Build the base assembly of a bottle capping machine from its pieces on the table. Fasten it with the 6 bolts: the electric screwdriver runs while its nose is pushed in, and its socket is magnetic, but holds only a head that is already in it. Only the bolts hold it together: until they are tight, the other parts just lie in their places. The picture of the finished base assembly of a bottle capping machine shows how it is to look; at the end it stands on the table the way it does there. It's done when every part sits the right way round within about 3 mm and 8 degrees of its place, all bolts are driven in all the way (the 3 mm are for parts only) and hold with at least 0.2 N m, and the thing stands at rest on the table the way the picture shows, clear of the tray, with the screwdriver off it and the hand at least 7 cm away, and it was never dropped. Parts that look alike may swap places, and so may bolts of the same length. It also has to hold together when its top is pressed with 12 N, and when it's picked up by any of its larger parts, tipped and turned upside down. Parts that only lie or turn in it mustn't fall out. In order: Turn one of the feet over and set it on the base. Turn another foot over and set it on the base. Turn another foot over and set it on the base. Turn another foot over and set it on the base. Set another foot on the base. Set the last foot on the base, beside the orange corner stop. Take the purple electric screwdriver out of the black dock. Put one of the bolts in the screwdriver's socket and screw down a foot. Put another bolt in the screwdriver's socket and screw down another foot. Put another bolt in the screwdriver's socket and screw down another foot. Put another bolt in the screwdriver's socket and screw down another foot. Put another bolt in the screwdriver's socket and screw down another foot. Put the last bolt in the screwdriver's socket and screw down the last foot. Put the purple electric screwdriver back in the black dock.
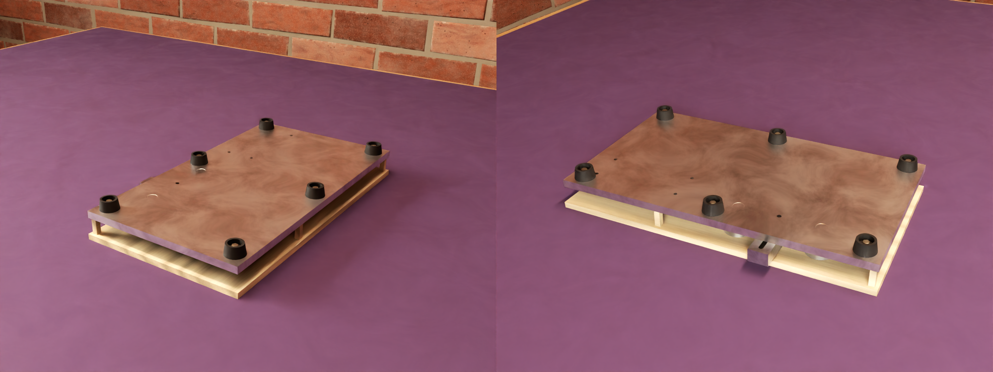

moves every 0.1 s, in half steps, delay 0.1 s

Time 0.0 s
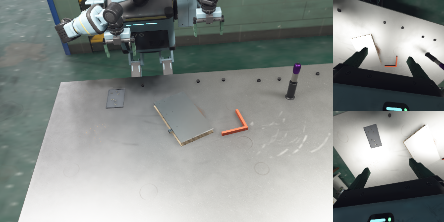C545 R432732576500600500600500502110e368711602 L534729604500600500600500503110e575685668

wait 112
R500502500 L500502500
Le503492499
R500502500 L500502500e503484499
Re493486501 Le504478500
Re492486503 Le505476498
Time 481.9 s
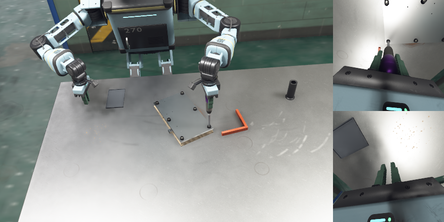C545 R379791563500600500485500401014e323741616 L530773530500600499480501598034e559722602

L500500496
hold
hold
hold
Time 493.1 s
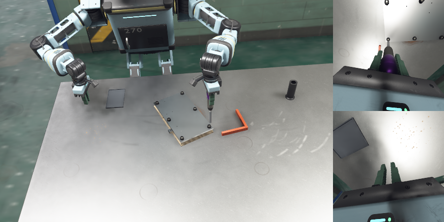C545 R379791563500600500485500401014e323741616 L532767531500600499480500598034e558724602

L570480534
L580486542
L584488542
L585488540
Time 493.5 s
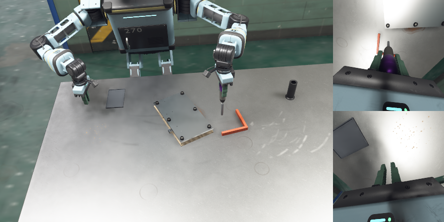C545 R379791563500600500485500401014e323741616 L548763539500600499480501598034e569723610

L585490540
L587490541
L589490542
L586490543
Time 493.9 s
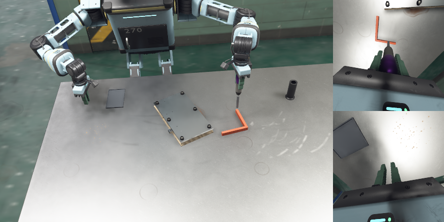C545 R379791563500600500485500401014e323741616 L567761548500600499480501598034e579722621

L584490542
L582490538
L585490540
L588490544
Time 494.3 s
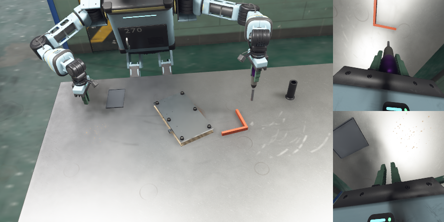C545 R379791563500600500485500401014e323741616 L584759556500600500480500598034e585722631

L584490542
L581488540
L581488540
L582490541
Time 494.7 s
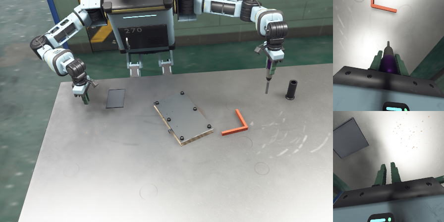C545 R379791563500600500485500401014e323741616 L603757565500600499480500598034e589721639

L583490544
L581488545
L582490541
L583496539
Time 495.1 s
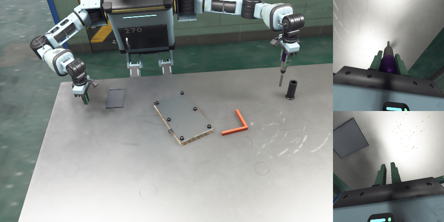C545 R379791563500600500485500401014e323741616 L621755575500600500480500598034e590719643

L574504535
L564510529
L543526518501500498500
L520542508
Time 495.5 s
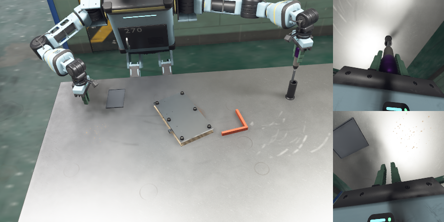C545 R379791563500600500485500401014e323741616 L639757583499600500480500598034e589717640

L506556501
L500560500
L500560500
L498556499
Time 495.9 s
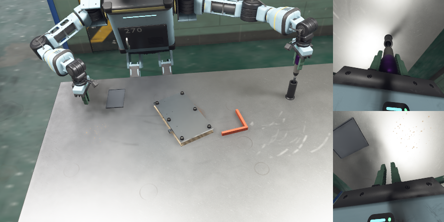C545 R379791563500600500485500401014e323741616 L641770584500600500480500598034e590722641

L498542499
L498524499
L498510499
hold
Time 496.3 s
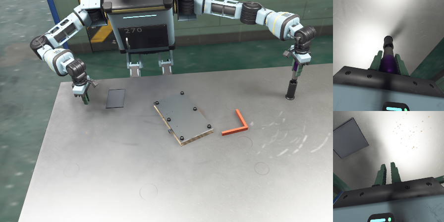C545 R379791563500600500485500401014e323741616 L641778584500600500480500598034e590725642

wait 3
L500500500
L502504501
L502508501
L500508500
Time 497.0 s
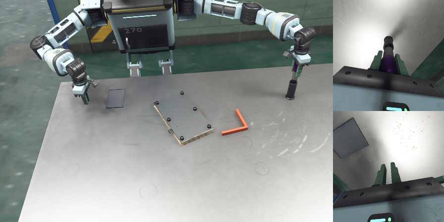C545 R379791563500600500485500401014e323741616 L641779583500600500480500598034e590725642

L500508500
L500506500
L499506502
L499508502
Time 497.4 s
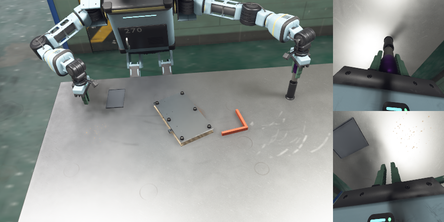C545 R379791563500600500485500401014e323741616 L641781583500600500480500598034e589726641

L502508501
L500498500500500500500
L502498501
hold
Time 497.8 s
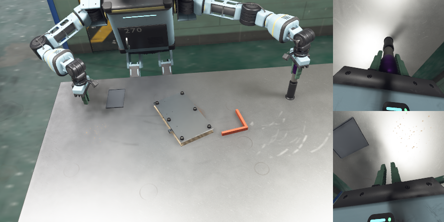C545 R379791563500600500485500401014e323742616 L640782583500600499480500598034e590727642

hold
hold
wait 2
L502500501501500498526
hold
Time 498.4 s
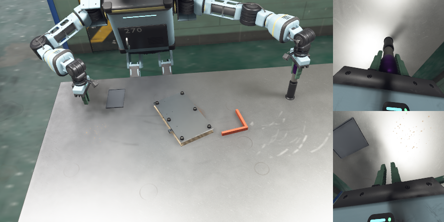C545 R379791563500600500485500401014e323741616 L640782583499600499480500598034e590727642

hold
hold
hold
hold
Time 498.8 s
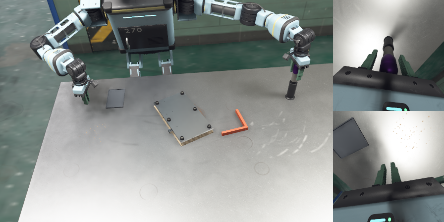C545 R379791563500600500485500401014e323741616 L641782584500600500480500598060e590727642

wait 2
L500498500
L500490500
L500478500
L500460500
L499446502
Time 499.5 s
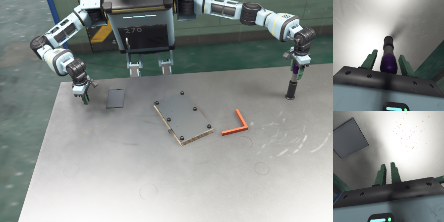C545 R379791563500600500485500401014e323741616 L641780584500600500480500598060e590726642

L499434502
L500430500
L500430500
L500438500
